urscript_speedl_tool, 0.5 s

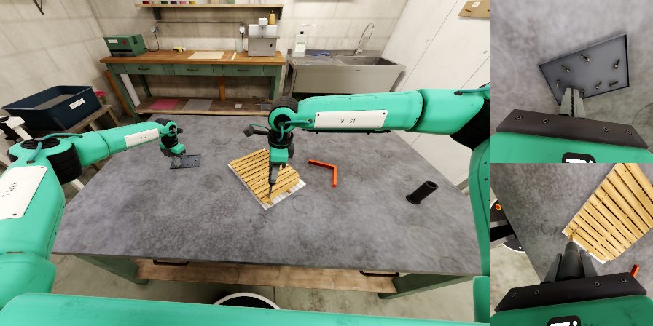R 99 403 380, 0 100 0, 12 0 99, 34. L -347 584 607, -2 100 -4, 92 0 -40, 2. Base. Camera 600, 0 69 72, 100 0 0

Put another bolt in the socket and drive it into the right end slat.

speedl(in_tool([0.001, 0.001, 0.008, 0.00, 0.00, 0.00]), a=5) # right
rq_move(198) # right
speedl(in_tool([0.000, 0.000, 0.000, 0.00, 0.00, 0.00]), a=5) # left
rq_move(255) # left
set_base([0.000, 0.000, 0.000])
